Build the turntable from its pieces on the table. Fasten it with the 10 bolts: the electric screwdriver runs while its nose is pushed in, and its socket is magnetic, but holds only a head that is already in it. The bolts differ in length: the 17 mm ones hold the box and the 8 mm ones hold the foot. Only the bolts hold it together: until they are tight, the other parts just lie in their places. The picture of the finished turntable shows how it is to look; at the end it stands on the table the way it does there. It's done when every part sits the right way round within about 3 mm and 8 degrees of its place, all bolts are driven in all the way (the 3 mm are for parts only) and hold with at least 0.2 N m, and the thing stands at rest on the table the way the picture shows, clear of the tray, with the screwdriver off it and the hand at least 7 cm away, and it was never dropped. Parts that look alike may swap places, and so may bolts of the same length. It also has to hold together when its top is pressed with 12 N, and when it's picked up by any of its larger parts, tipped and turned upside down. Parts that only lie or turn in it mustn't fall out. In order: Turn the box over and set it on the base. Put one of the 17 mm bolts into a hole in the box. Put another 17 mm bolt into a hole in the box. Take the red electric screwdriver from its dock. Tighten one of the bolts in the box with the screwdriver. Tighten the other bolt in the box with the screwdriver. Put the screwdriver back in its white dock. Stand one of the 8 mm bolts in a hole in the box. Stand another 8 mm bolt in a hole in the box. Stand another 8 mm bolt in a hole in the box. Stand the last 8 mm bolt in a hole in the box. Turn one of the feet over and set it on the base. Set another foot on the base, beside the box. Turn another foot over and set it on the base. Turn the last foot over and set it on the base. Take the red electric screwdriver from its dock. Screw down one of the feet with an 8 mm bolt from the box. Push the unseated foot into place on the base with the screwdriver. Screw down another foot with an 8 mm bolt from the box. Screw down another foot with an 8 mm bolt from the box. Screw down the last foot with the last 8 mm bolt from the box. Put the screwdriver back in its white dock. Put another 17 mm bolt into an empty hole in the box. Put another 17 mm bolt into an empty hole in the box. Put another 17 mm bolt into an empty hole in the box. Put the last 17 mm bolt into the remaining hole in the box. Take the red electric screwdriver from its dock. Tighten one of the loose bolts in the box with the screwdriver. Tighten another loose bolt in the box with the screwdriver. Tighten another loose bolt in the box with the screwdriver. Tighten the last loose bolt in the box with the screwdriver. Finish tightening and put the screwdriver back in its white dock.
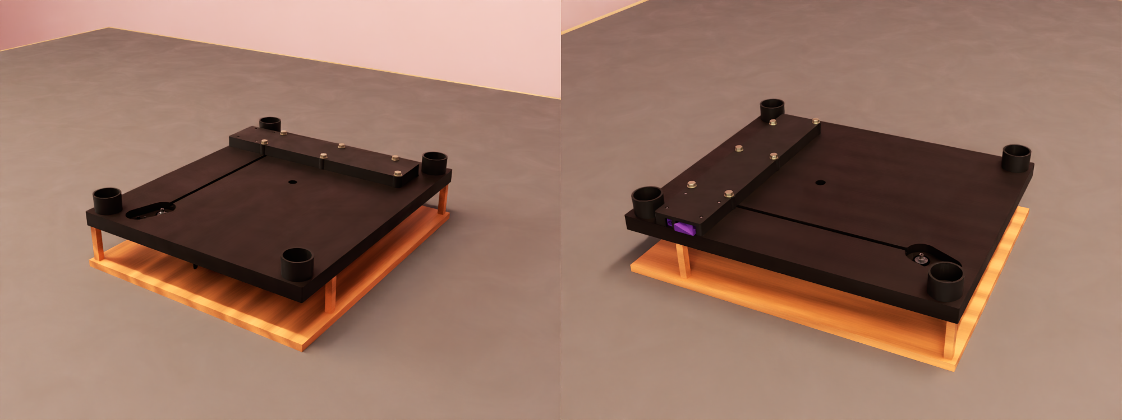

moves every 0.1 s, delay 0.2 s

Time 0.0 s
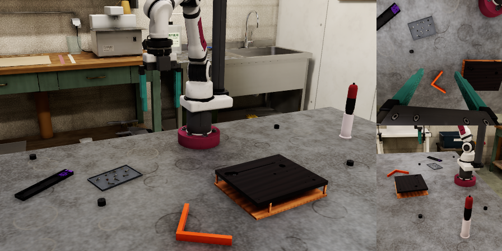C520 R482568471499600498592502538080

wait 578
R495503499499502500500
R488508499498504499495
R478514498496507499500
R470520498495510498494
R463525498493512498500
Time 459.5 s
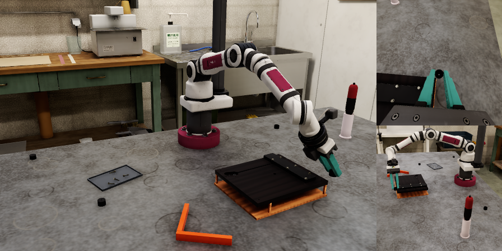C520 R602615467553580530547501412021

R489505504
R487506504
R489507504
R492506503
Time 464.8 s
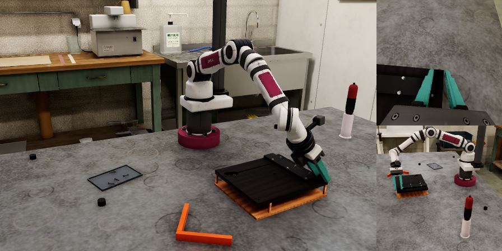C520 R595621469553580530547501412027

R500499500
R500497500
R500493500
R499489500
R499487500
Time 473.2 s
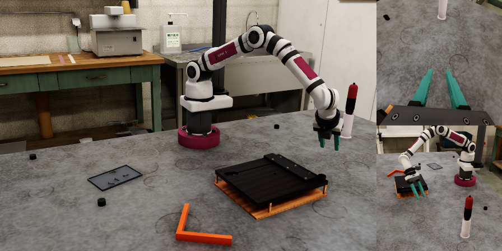C520 R619617516531580551584501447038

R506503552501484500500
R504503552501484499503
R500502552501484500500
R497502552501484500500
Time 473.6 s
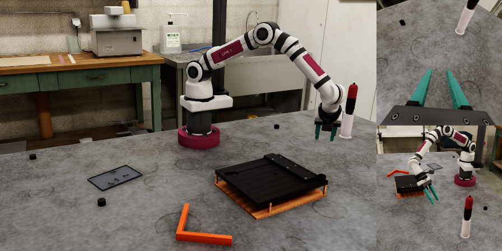C520 R622618538518580557595502468041

R495502552501483500500
R492503552501483500500
R490503551501483500500
R488502549501483500504
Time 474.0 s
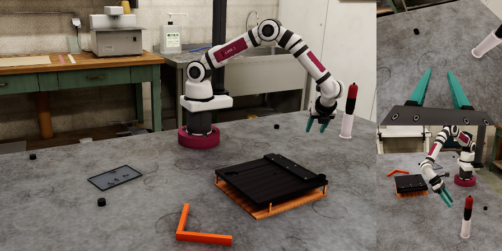C520 R621619561503580560600502493041

R485502548501483500500
R482503547501483500500
R479504547501482501497
R477504546501482501500
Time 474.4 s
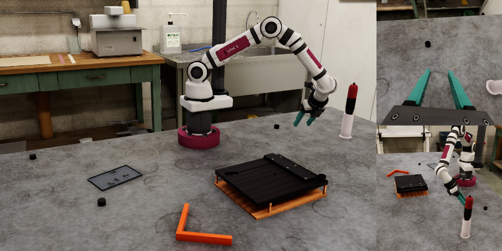C520 R616621582488580559598501518045

R475503543500483500500
R474502540500483500500
R478501531501486500500
R483501521501490500500
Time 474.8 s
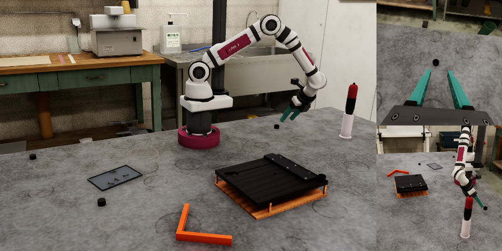C520 R606622602473581553590502544042

R490500512501495501500
hold
hold
hold
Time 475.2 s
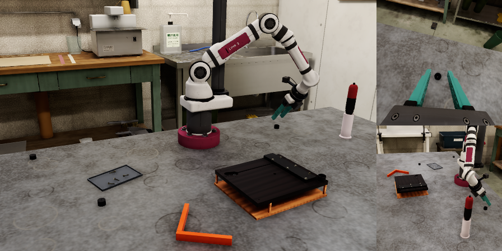C520 R600623610466580549584502555042

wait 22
R500500500500500500494
R500503500
R500507500500500500493
R499511499
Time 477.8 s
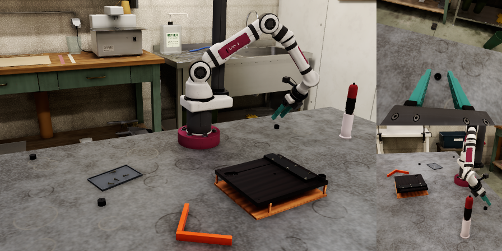C520 R600623610466580550584502554042

R499516498
R499518498
R500516499
R500512500
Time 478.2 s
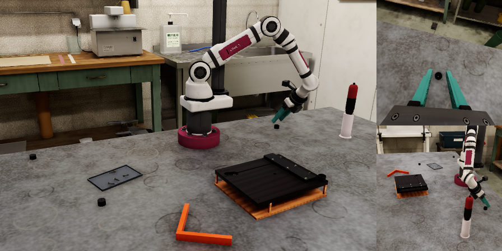C520 R600628609466580550584502555035

R500508500
R500504500
hold
hold
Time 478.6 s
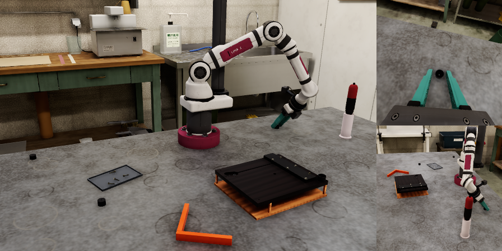C520 R600633609466580550584502554035

R500500500500500500475
hold
hold
hold
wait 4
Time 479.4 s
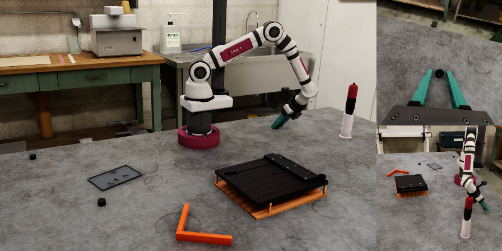C520 R600634609466580550584502554030

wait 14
R500497500
R500493500
R501489496500502500500
R503486490500505500500
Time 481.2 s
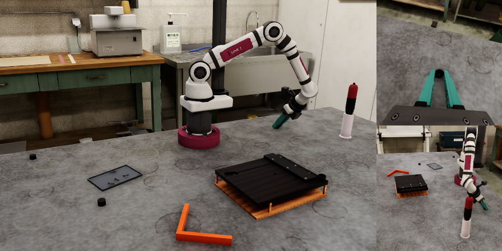C520 R600633609466580550584502554021

R505486480500510500500
R508489468500516500500
R509492460500520500500
R508494456500521501500
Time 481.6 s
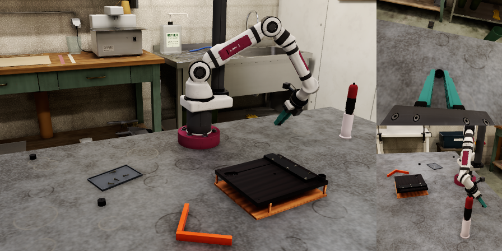C520 R601628604471580553588501547021

R505495453499522501500
R503495451499523500500
R501496451499524500500
R498496452499524501500
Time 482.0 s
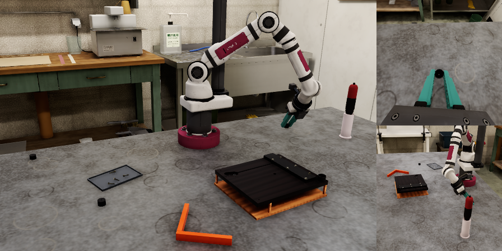C520 R604624585489579560599501517021

R495496452499524501500
R492496452499523501500
R489495452499524501500
R486495453499524500500
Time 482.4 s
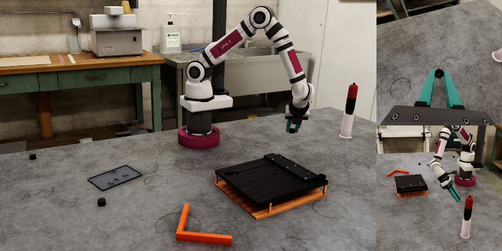C520 R602622564511579560598502480021

R484495453499524500500
R481495454500525501500
R478495455500525501500
R475494457499525501500
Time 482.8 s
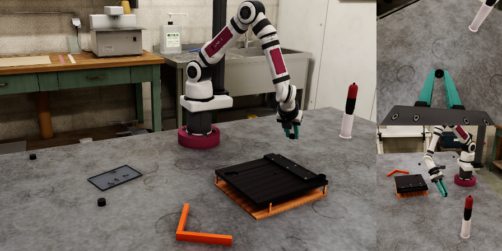C520 R596620544532579552584501446021

R473494460499524501500
R473495463499523501500
R477497470500519501500
R483498480500513501500
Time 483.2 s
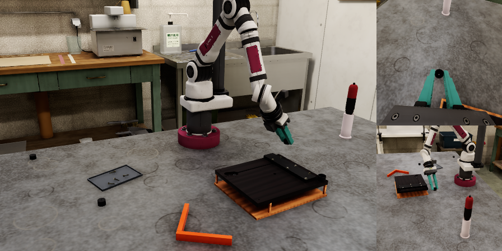C520 R584617525549579537558502419021

R490499488499508501500
hold
R499500499
hold
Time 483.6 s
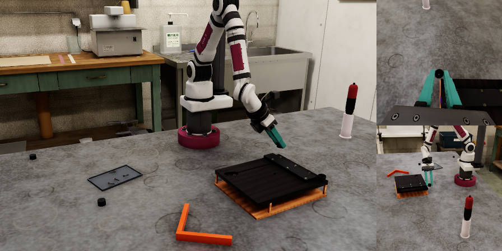C520 R577616516555580525540502408021

hold
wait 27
R499501498
R498502495
R497504491
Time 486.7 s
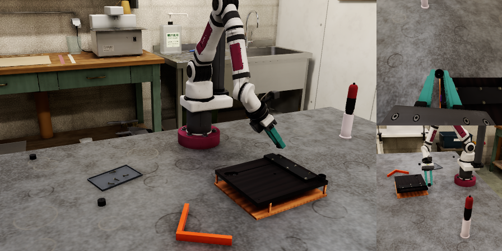C520 R576616516555580525539501408021

R496506488
R496506488
R497506491
R498506495
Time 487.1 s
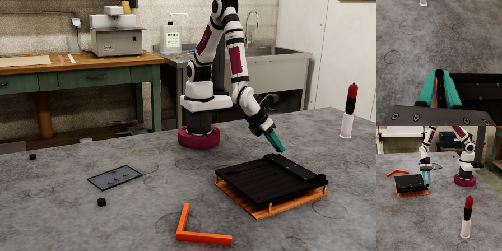C520 R575618512555580525540502408021

R499504498
hold
hold
hold
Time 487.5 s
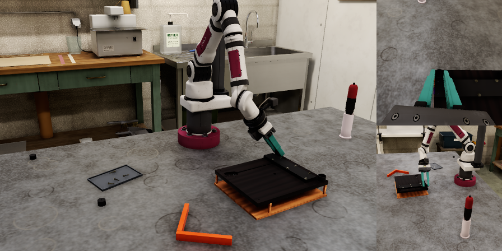C520 R574620510555580525539502408021

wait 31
R500501500
R500503500
R500503500
hold
hold
hold
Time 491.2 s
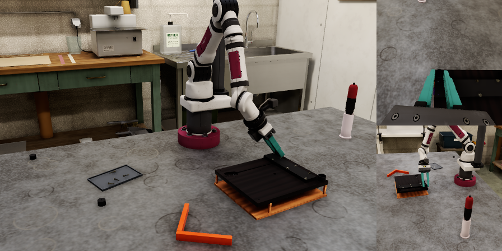C520 R574621510555580525539501408021

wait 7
R500500500500500500514
R500500500500500500506
hold
hold
hold
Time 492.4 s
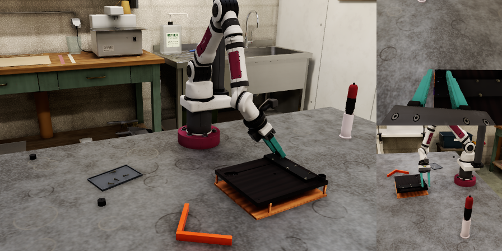C520 R574621510555580525539501408033

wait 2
R500498500
R500495500
R500491500
R500488500
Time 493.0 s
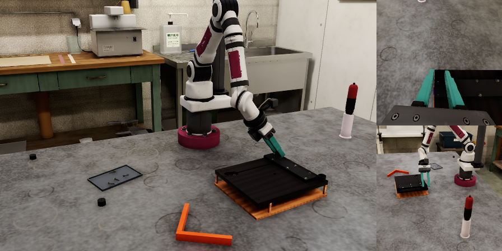C520 R574620510555580525539501408027

R500487500
R500489500
R500494501
R500498500
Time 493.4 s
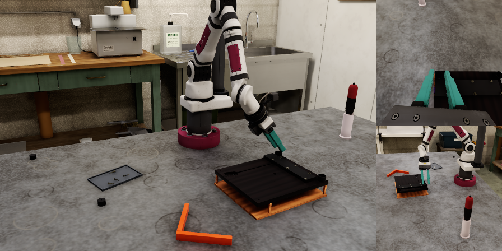C520 R574615509555580524539501408027

hold
hold
hold
hold
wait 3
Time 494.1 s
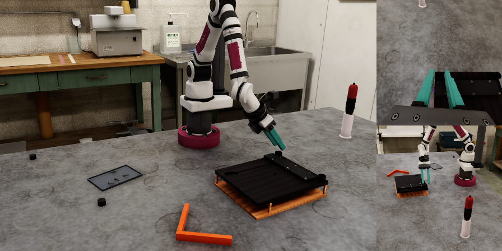C520 R574614510555580525539501408027

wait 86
R500500500500500500505
R497500496500501501500
R494501489499502503504
R488502477498504505500
R481503466497507508500
R474503460496508510500
R469503457496509511504
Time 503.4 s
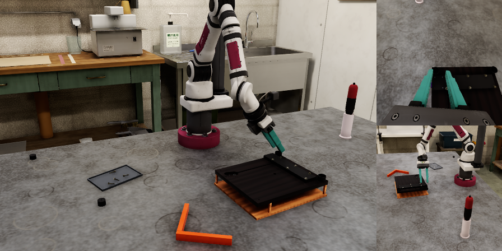C520 R571614504552582522536502407032

R466504458497509511500
R464504460497509511505
R461503462497509512500
R458503464497508512500
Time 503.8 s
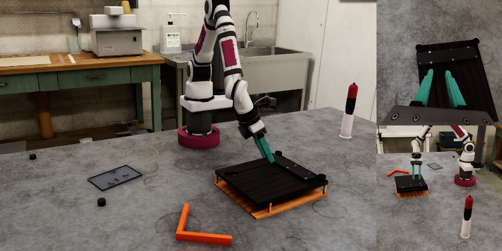C520 R558615487542590512524502403033

R456504466498508511500
R455504469498508511504
R453504473498508511500
R451504475499508512500
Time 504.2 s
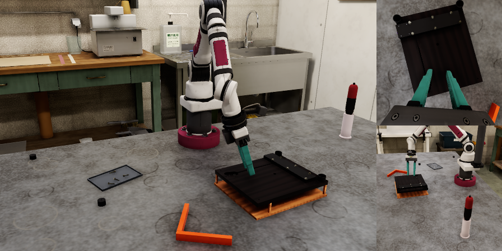C520 R540616471528596506511502401036

R451504478500508512500
R450504481499508511500
R448504483499508511500
R447503486500507511505
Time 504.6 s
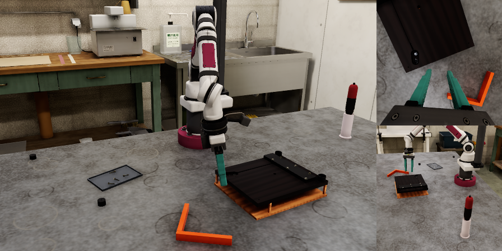C520 R520618460513599503499503400040

R446503489501507510500
R446503491501508510500
R445504494501507510497
R445504497501507510500
